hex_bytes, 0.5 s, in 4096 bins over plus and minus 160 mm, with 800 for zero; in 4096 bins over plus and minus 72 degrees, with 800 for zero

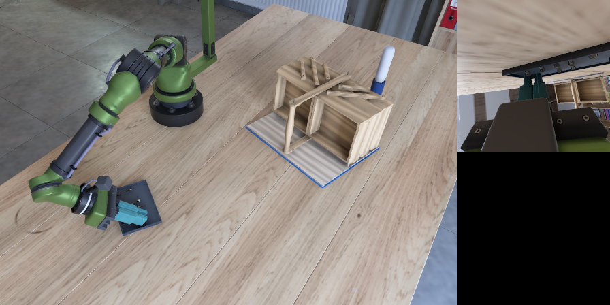R -206 751 561, 78 61 12, -15 0 99, 6. Camera 1533, 0 69 72, 100 -1 0

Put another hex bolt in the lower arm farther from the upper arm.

5CE7D580E71D866724FFD
